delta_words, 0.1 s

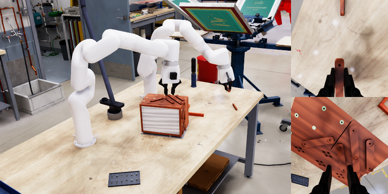R 92 644 1594, -10 99 -3, 96 10 27, 31. L 530 816 2018, 18 98 0, -98 18 -1, 16. Camera 907, -3 39 92, 100 7 0

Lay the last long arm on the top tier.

R right 2 up 6 near 2 tipnear 1 cw 8 tipleft 6 open 1 L left 11 up 12 near 20 cw 9 tipright 4 close 16
